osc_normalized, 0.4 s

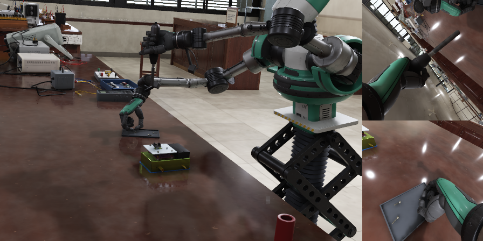R 606 -291 7, -14 31 -94, 95 29 -5, 2, tips 17 35 106, 19 59 108, 6 44 74, -10 40 66, -21 39 60. L 652 -155 359, 99 -8 -10, 9 98 15, 0, tips 35 -64 103, 20 -39 66, 5 -38 66, -10 -34 62, -22 -32 59. Base. Camera 1106 1400 540, -37 -89 -26, -93 36 8

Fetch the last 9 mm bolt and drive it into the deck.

[-0.003, 0.001, -0.053, 0.000, 0.000, 0.000, 0.96, 0.000, 0.000, 0.000, 0.000, 0.000, 0.000, 0.000, 0.000, 0.000, 0.000, 0.000, 0.000, 0.000, 0.000, 0.000, 0.000, 0.000, 0.000, 0.000, 0.000, 0.000, 1.00, 0.000, 0.000, 0.000, 0.000, 0.000, 0.000, 0.000, 0.000, 0.000, 0.000, 0.000, 0.000, 0.000, 0.000, 0.000, 0.000, 0.000, 0.000]
